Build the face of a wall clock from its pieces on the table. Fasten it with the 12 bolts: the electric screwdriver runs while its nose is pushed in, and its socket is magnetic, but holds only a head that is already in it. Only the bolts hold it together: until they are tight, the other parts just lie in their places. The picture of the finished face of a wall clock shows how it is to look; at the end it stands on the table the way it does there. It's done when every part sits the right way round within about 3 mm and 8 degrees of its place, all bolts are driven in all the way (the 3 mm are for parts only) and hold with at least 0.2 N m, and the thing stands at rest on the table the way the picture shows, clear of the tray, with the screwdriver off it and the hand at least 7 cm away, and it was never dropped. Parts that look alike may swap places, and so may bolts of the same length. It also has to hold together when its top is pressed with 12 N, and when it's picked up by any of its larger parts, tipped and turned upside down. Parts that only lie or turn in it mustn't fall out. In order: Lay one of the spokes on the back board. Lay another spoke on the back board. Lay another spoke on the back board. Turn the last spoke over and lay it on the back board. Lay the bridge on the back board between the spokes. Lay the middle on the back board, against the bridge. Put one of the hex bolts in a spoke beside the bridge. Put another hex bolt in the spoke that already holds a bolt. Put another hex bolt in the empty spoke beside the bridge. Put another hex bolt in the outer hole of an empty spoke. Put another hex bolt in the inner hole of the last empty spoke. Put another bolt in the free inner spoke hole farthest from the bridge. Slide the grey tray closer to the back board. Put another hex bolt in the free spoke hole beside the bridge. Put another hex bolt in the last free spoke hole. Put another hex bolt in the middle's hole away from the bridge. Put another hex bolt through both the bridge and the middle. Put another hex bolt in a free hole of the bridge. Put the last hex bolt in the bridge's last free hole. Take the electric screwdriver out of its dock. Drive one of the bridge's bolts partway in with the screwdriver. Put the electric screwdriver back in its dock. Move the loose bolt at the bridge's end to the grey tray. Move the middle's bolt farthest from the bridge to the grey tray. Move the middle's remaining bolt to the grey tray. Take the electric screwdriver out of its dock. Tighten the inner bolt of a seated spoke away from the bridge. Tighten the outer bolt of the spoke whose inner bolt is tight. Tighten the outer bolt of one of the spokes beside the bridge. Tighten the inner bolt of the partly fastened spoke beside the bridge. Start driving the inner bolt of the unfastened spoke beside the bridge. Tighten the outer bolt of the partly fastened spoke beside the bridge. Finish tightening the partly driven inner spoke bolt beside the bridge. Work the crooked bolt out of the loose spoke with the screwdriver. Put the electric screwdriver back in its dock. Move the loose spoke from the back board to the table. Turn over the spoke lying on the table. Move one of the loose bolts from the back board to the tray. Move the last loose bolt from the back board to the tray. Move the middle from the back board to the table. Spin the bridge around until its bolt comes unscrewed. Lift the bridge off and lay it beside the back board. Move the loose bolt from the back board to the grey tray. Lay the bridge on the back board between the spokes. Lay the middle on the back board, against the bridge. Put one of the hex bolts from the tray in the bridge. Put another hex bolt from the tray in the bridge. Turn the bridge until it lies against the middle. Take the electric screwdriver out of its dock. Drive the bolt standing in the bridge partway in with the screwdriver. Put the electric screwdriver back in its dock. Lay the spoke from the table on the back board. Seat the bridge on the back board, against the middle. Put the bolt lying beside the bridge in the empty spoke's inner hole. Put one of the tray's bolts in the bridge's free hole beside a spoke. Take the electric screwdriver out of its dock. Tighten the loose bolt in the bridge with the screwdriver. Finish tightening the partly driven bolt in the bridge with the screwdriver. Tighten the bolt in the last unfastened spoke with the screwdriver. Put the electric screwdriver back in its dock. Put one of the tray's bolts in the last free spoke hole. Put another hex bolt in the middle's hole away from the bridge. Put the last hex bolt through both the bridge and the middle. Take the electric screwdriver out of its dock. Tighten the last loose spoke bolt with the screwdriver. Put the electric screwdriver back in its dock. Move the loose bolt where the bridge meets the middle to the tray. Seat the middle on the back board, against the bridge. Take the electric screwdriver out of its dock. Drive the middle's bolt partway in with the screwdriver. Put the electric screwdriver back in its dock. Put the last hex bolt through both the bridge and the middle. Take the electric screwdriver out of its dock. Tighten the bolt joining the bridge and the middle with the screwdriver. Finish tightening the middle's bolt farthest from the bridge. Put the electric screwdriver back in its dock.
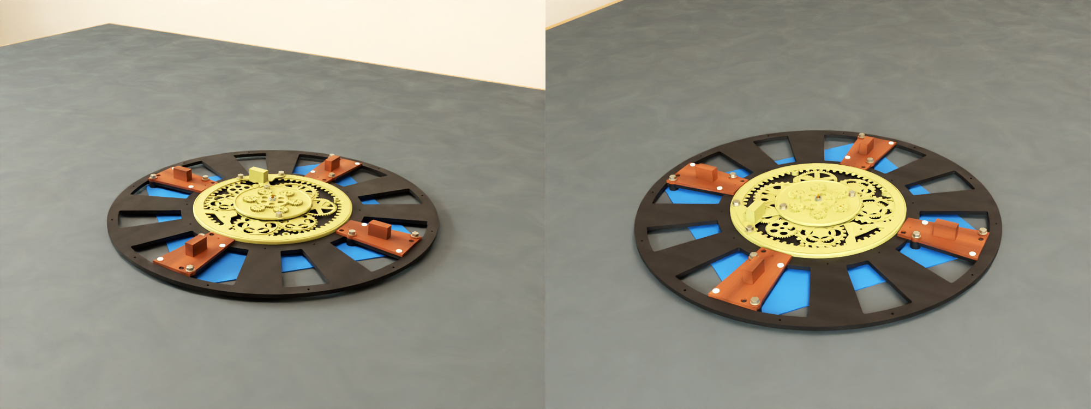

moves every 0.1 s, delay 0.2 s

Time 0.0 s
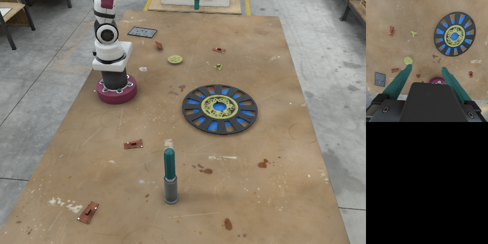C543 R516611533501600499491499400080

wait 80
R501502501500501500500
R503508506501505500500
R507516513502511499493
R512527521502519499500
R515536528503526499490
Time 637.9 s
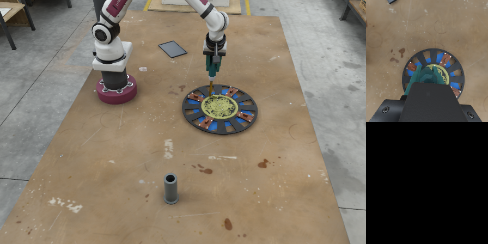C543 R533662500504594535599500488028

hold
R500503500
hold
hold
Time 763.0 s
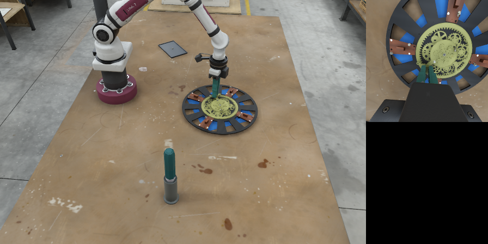C543 R536692495501600499453499412007

hold
hold
hold
hold
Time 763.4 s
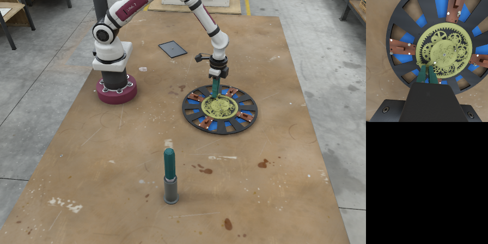C543 R536692495501600499453499412007

hold
hold
hold
hold
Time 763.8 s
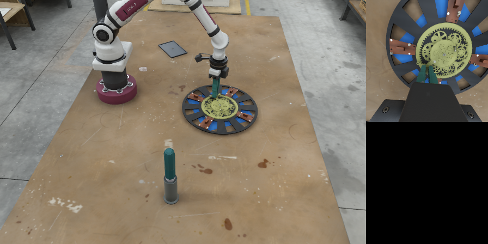C543 R536692495501600499453499412007

hold
hold
hold
hold
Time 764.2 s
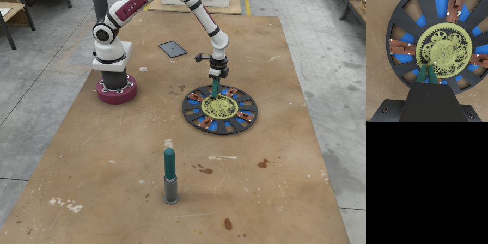C543 R536692495501600499453499412007

hold
hold
hold
hold
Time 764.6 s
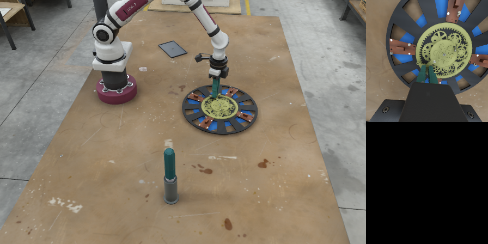C543 R536692495501600499453499412007

hold
hold
hold
hold
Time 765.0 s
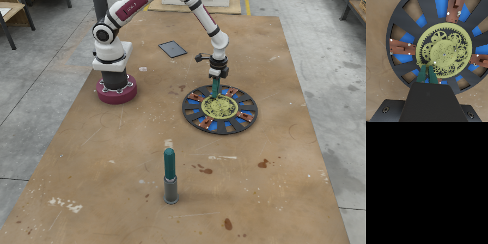C543 R536692495501600499453499412007

hold
hold
hold
hold
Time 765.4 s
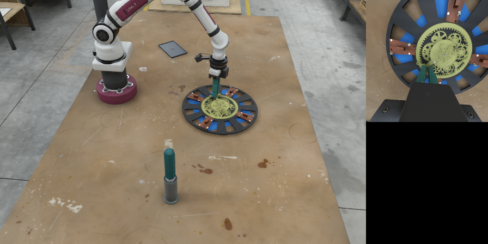C543 R536692495501600499453499412007

hold
hold
hold
hold
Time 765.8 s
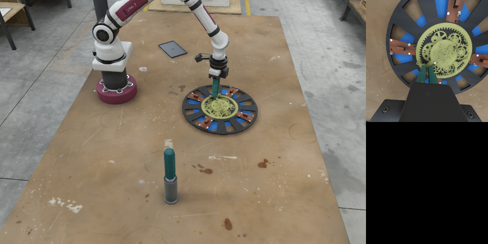C543 R536692495501600499453499412007

hold
hold
hold
hold
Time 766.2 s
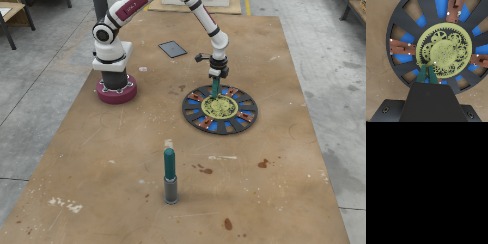C543 R536692495501600499453499412007

hold
hold
hold
hold
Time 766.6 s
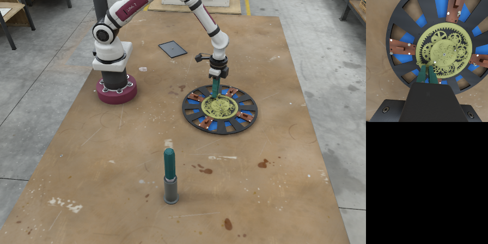C543 R536692495501600499453499412007

hold
hold
hold
hold
